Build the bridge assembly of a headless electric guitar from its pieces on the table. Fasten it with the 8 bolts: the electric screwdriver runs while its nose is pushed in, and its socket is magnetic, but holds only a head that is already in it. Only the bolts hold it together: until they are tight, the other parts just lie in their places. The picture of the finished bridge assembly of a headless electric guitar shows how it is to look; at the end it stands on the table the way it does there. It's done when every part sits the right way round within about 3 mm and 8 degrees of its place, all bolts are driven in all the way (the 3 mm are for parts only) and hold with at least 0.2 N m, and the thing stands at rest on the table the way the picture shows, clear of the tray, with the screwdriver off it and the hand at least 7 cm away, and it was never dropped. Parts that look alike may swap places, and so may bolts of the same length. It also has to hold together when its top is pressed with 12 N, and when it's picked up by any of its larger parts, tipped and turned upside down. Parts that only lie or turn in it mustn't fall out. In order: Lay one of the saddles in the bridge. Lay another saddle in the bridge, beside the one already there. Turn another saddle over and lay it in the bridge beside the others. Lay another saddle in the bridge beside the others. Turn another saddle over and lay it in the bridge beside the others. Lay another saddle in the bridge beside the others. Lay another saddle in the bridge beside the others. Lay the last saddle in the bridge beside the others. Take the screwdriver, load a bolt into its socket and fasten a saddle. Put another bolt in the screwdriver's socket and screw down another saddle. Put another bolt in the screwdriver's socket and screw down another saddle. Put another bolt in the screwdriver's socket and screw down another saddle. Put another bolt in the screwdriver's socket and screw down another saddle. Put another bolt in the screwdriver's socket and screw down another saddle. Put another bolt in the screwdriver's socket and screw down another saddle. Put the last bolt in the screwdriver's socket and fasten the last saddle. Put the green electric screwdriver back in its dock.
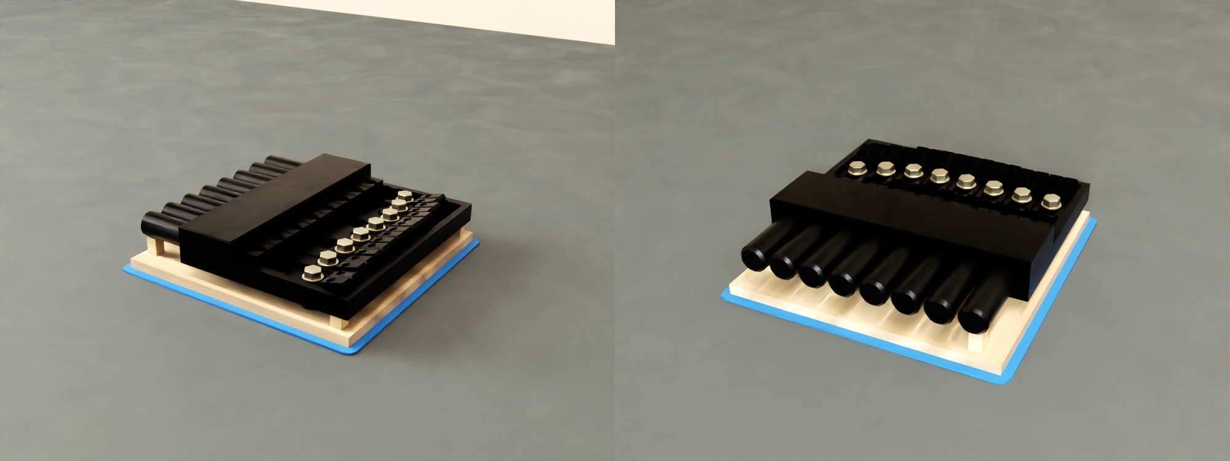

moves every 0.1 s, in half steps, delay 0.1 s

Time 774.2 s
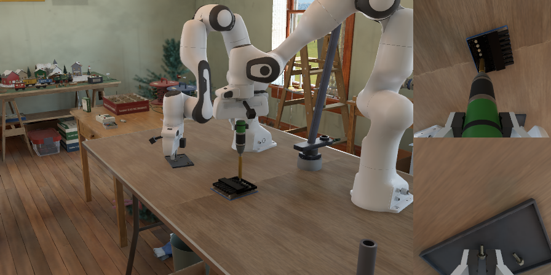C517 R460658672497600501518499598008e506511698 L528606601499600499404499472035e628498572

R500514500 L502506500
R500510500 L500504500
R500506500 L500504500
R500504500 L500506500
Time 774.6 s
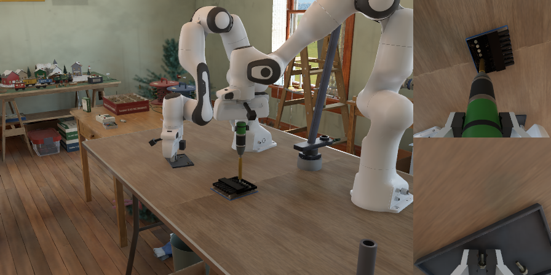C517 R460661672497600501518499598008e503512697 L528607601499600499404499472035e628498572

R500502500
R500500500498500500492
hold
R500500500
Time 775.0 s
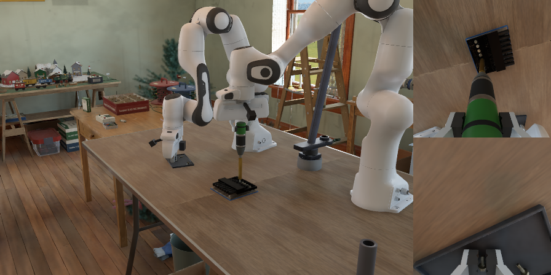C517 R460662672497600501518500598008e503513696 L528607601499600499404499472035e628498572

hold
hold
hold
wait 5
Re487502521
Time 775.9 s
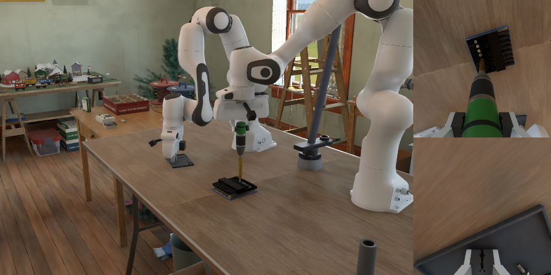C517 R460661672497600500518500598003e503513697 L528607601499600499404499472035e628498572

hold
hold
hold
hold
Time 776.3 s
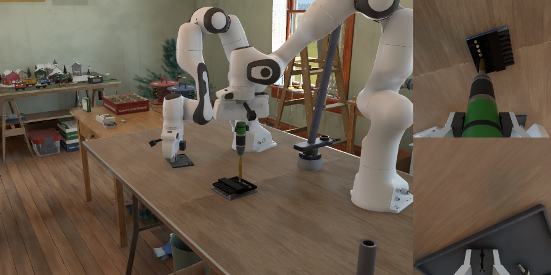C517 R460661672497600500518500598003e501513699 L528607601499600499404499472035e628498572

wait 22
L500502500
L500500500
L500498500
L500496500
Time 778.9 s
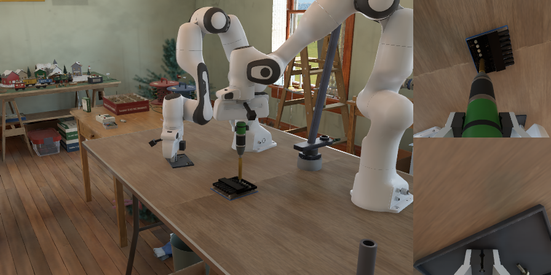C517 R460661672497600500518500598003e501513700 L528607601499600499404499472035e628498572

L500498500
L500500500
L500502500
L500504500
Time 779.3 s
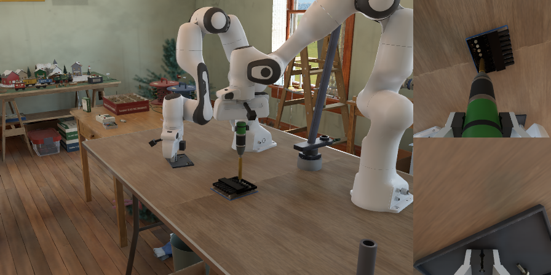C517 R460661672497600500518500598003e501513700 L528607601499600499404498472035e628498572

hold
L502506500
hold
hold
L500504500
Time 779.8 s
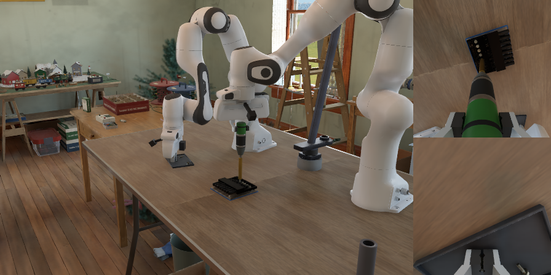C517 R460661672497600500518500598003e501513700 L528607601499600499404498472035e628498572

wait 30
L500502500
L500498500
L502496500
hold
hold
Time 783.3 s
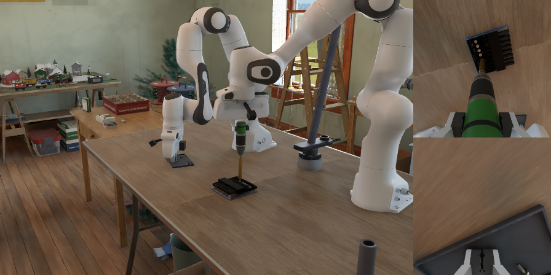C517 R460661672497600500518500598003e501513700 L528607601499600499404498472035e629498572

hold
L500502500
hold
L500504500
hold
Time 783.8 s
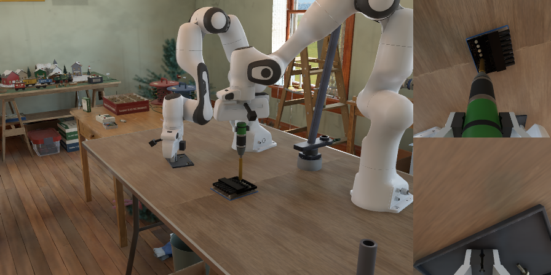C517 R460661672497600500518500598003e501513700 L528608601499600499404498472035e628498572

hold
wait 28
L500500500
hold
L500502500
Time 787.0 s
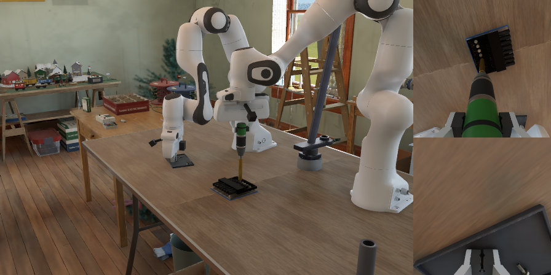C517 R460661672497600500518500598003e501513700 L528608601498600499404498472035e628498572

L500504500
hold
L500502500
hold
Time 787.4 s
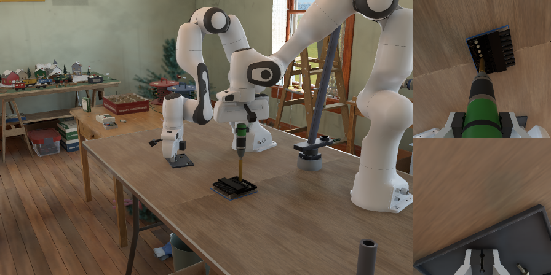C517 R460661672497600500518500598003e501513700 L528609601499600499404498472035e627499572

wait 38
R500498500
R500492500 L500504500
R500482498 L500508498
R502472492498502498500 L500512498
R505458480492506496500 L500512498
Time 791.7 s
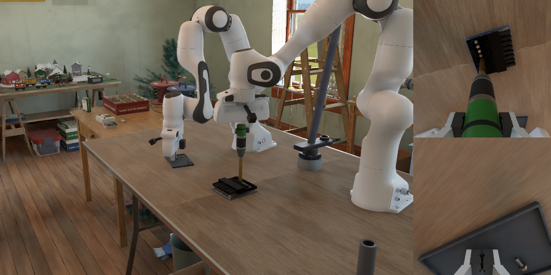C517 R460659671497600500518500598003e502512701 L528609601499600499404498472035e627499572

R507446466486510493500 L502512500
R510438454482514489500
R514436443479516485500
R515436435477518483500
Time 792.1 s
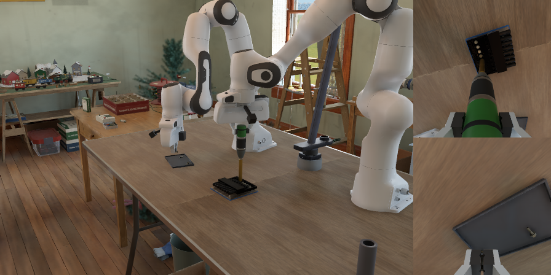C517 R461647664502600490527509596003e510506708 L528610601499600499404498472035e627499572

R515436425475520481500
R517436417471522479500
R520438409469524475500
R520444405467526471500 L502510500
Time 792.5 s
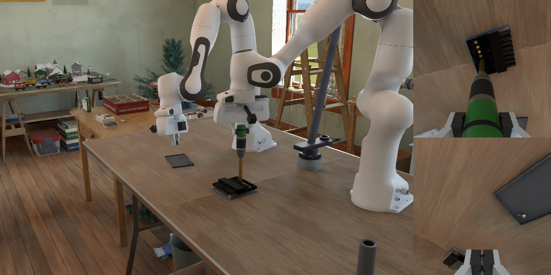C517 R465634648511595470543522587003e520502708 L528610601499600499404498472035e627499572

R522454401465526467500
R526460397465524465500 L500512498
R526460395465524463500
R524458393467522463500
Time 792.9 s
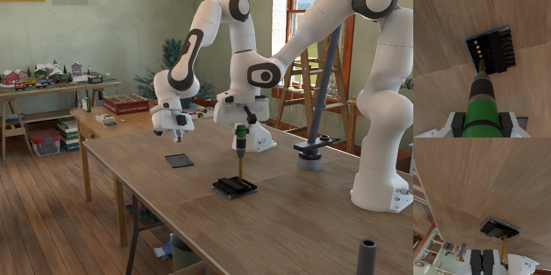C517 R470625627524581446565528571003e521502708 L528610601499600499404499472035e626499572

R522464395468520461500e436524509 L502512500
R522474395468520457500
R522490395470518457500 L502512500500500500500
R524502395470516457500 L500512500
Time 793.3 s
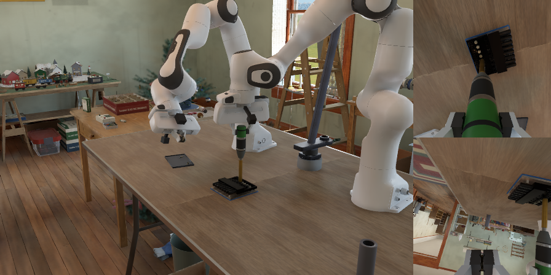C517 R475618605535558426581520554003e508507710 L528610601499600499404499472035e626499572

R522512399474514459500
R520516409478512461500 L502512500
R519514427481508469500 L502512500
R514512449487506479500
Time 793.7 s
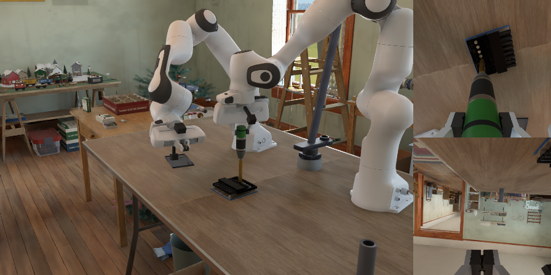C517 R479620585541533415589504545003e487523708 L528611601499600499404499472035e626499572

R509506468
R507504484498500496500
R504502494
hold
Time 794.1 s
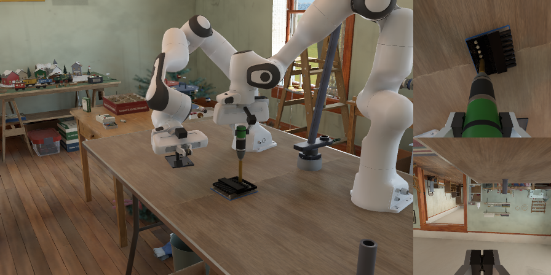C517 R481621579542526413590500544003e481530705 L528611601499600499404499472035e626499572

hold
hold
hold
hold
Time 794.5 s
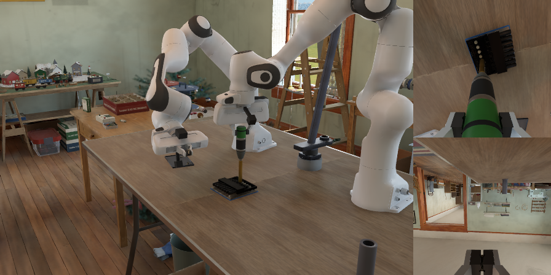C517 R481621579542526413590500544003e481530705 L528611601499600499404499472035e626499572

hold
hold
hold
hold
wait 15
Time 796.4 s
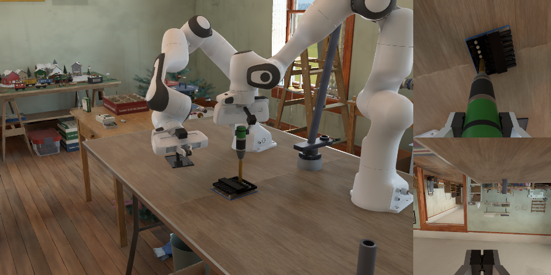C517 R481621579542526413590500544003e481530705 L528611601499600499404499472035e626499572

hold
hold
hold
hold
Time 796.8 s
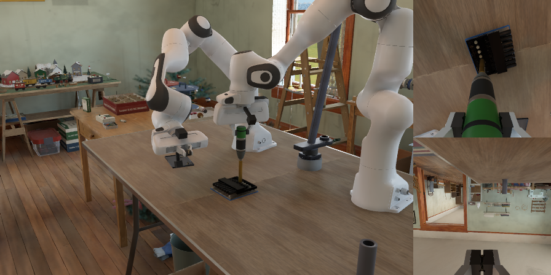C517 R481621579542526413590500544003e481530705 L528611601499600499404499472035e626499572

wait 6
L502508500
L502504500
L502498500
L502492500
L498482498
L492468496
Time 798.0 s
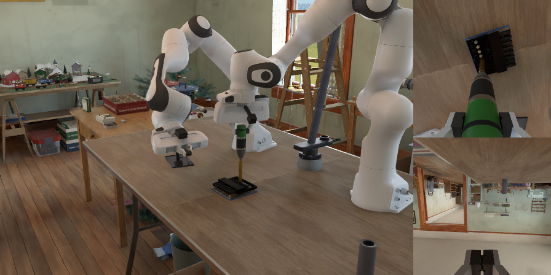C517 R481621579542526413590500544003e481530705 L528610601498600499404498472035e627499572

L480446493
L470434489
L457426482
L447422478
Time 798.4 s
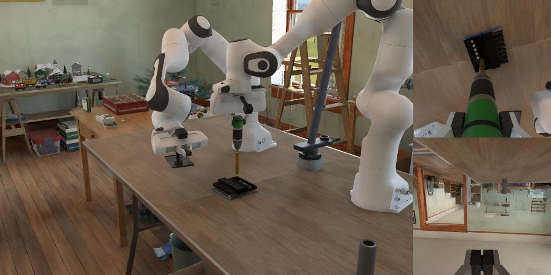C517 R481621579542526413590500544003e481530705 L524599599499600499404499472035e629498571

L439424474
L433426469
L431428467
L431430467
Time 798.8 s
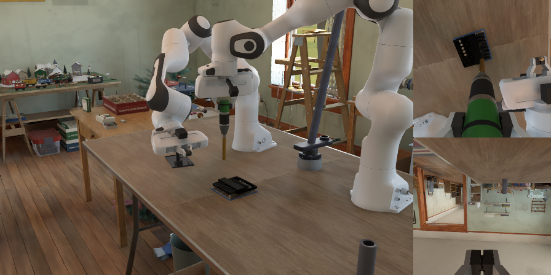C517 R481621579542526413590500544003e481530705 L511583593499600499404499472035e625499570

L429432469
L427436469
L423442469
L423452467
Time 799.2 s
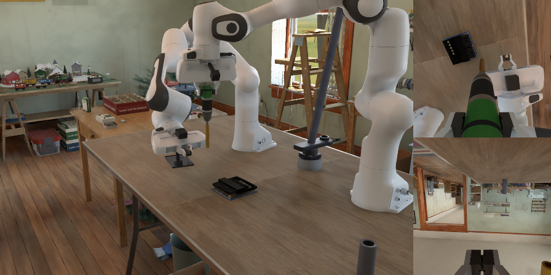C517 R481621579542526413590500544003e481530705 L496569586499600499404499472035e615501568

L433468471
L447482478
L467492487
L482498491
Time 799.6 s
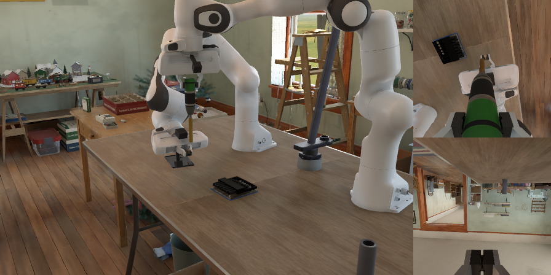C517 R481621579542526413590500544003e481530705 L483564581499600499404499472035e603506566

L492500498
hold
hold
hold
hold
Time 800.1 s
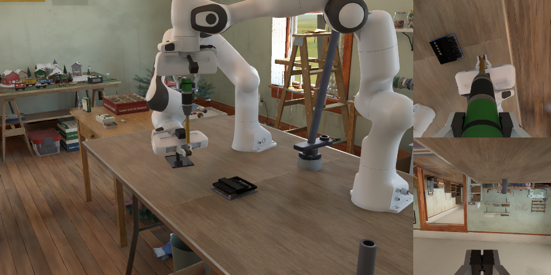C517 R481621579542526413590500544003e481530705 L481564580499600499404499472035e601507565

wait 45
R500498500500496500500
R500498500502490502500
R500496500504484502500
R500496500504480502500
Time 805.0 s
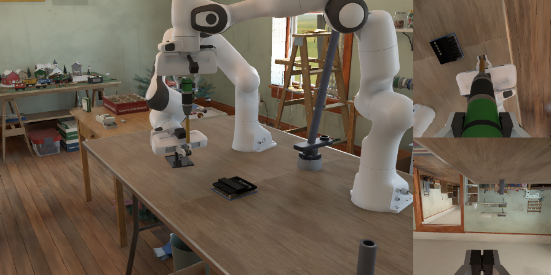C517 R481621579546527416588500548003e481530705 L481564580499600499404499472035e601507565

R498496500502478502500
R498494502500478502500
R500494502500478500500
R500494502500478500500
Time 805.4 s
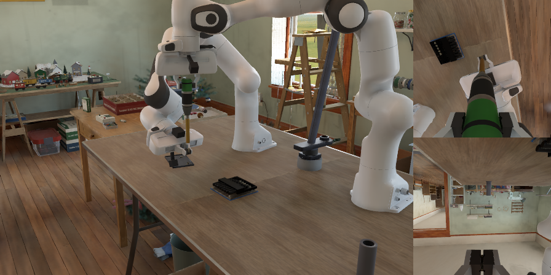C517 R481620579559529424579501562003e482529702 L481564580499600499404499472035e601507565

R500494500498478498500
R500496502498478498500
R498496502498478498500
R498494502496478496500
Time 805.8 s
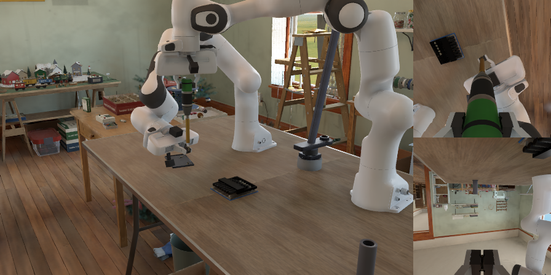C517 R481619580571528435568500574003e481531700 L481564580499600499404499472035e601507565

R500492500496478496500
R498492502496480496500
R500490500496482498500
R498490500498486500500
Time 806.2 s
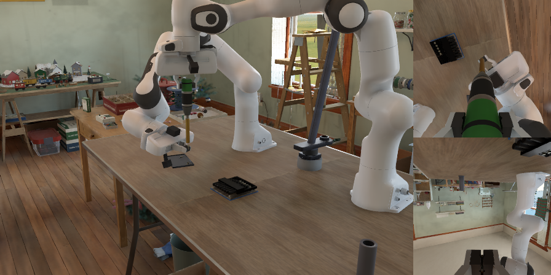C517 R481617580581524446555501583003e479535698 L481564580499600499404499472035e601507565

R500490500500486500500
R500492500500486500500
R500492500500486500500
R500494500500488500500
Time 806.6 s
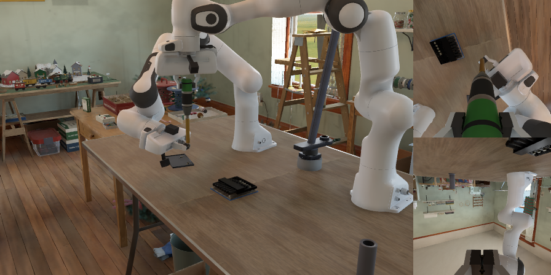C517 R481615580586524455546501589003e478538696 L482564580499600499404499472035e601507565

R500494500500492500500
R500496498500494498500
hold
hold
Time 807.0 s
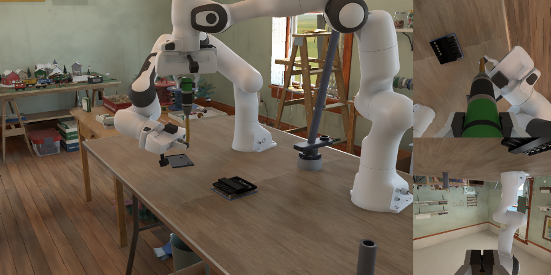C517 R481615580588524460541500591003e478539694 L481564580499600499404499472035e601507565

hold
hold
Re494506508
hold
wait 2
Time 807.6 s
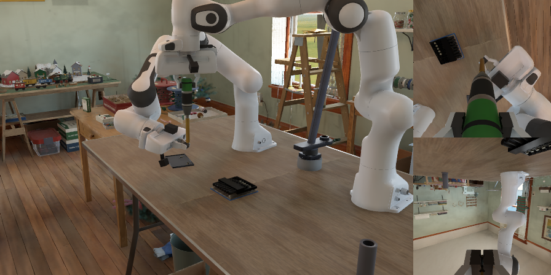C517 R481615580588524460541501591003e477540695 L481564580499600499404499472035e601507565

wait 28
R500500500500500500514
R500500500500500500509
hold
hold
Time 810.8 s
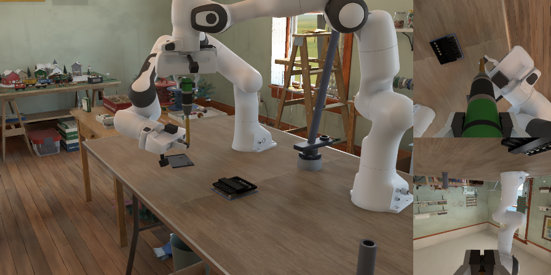C517 R481615580588524460541501591011e477540695 L482564580499600499404499472035e601507565

hold
hold
R498502502
R492502504
R486504511500500502500
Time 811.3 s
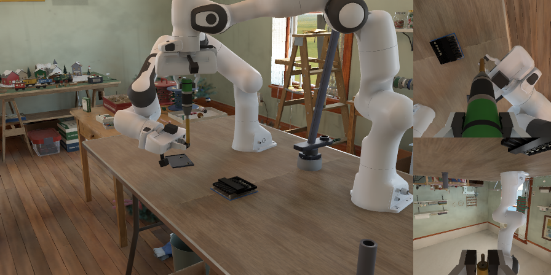C517 R481615580588524460541501591012e477540695 L481564580499600499404499472035e601507565

R479510525498498506500 L502494500
R476516539497496514503 L508494500
R476524559497496524500 L518504507
R479528575495494532496 L531518517
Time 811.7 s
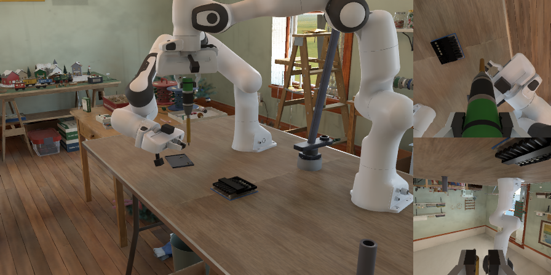C517 R476617586587530461539505592015e477540697 L483563580499600499404499472035e602506565

R482536593494492540500 L549534528
R488540602494488546500 L561544534
R490540604494486548500 L569556537
R490540602496484548500 L571562537500500498500
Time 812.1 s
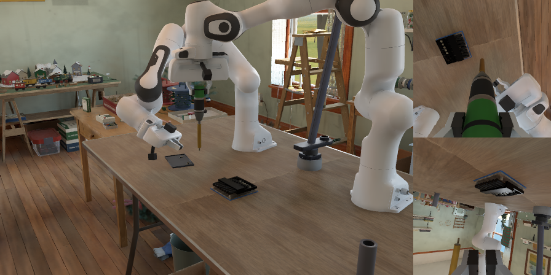C517 R473625606577552464530520593007e483528705 L493572586498600499404498472035e610503567

R490538602498482548500 L572564539
R490536602500480548500 L574562541
R490536600502480546500 L574562539
R490536600502478544500 L573560537
